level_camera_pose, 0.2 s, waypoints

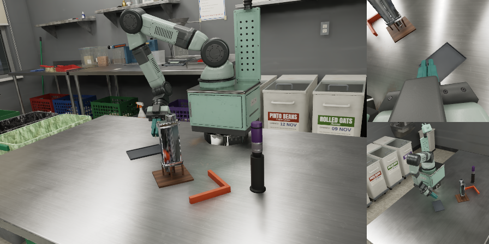R -154 402 1184, -15 65 -75, -98 0 19, 6. Camera 480, -3 29 96, 100 9 0
R462601546485565425402500519006

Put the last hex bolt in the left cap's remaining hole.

R462597546485564425402500519000
